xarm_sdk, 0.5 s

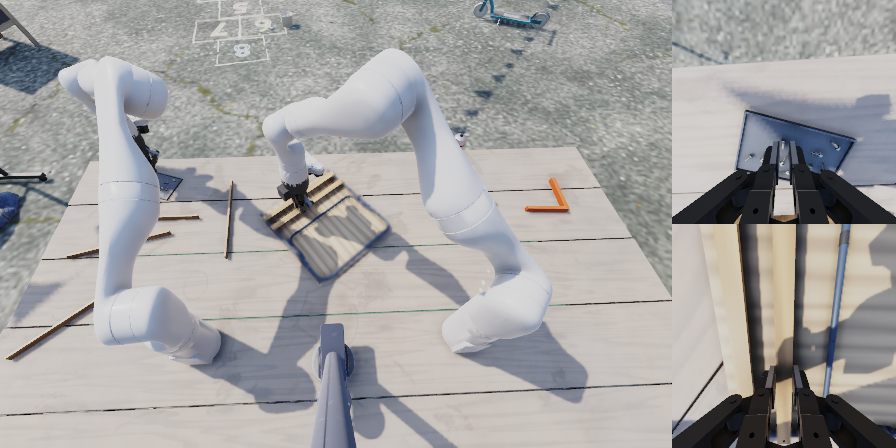R 453 88 43, 0 0 -100, -78 -63 0, 17. L 618 597 50, -7 0 -100, -6 -100 0, 10. Camera -92 -3 811, 52 -2 -85, -4 -100 0
right.set_servo_cartesian([452.5, 88.0, 43.2, 179.9, 0.3, -51.0])
right.set_gripper_position(169)
left.set_servo_cartesian([618.1, 596.7, 50.0, 179.9, 4.0, -3.4])
left.set_gripper_position(100)

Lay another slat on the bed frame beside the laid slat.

right.set_servo_cartesian([452.5, 88.0, 45.2, 179.9, 0.3, -51.0])
right.set_gripper_position(318)
left.set_servo_cartesian([619.7, 596.8, 38.5, 179.9, 4.0, -3.9])
